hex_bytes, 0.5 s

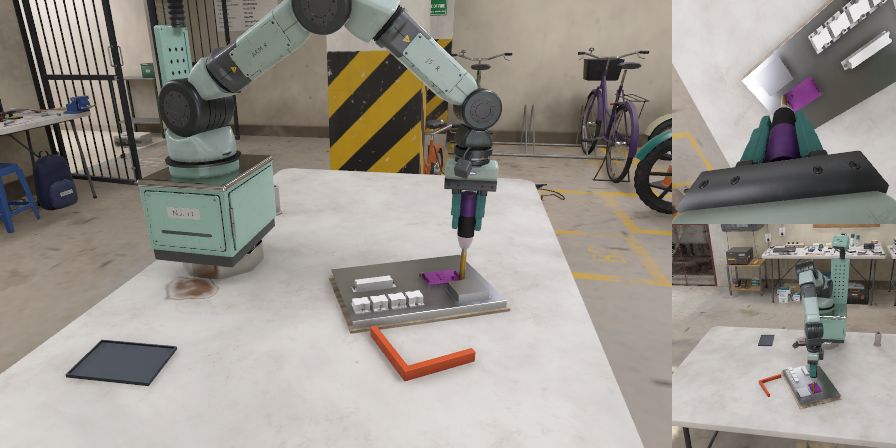R 252 352 866, 0 100 -1, -97 0 26, 33. Camera 1271, -1 37 93, 100 2 0

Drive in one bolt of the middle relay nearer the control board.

90394F58280A8038EEFE1
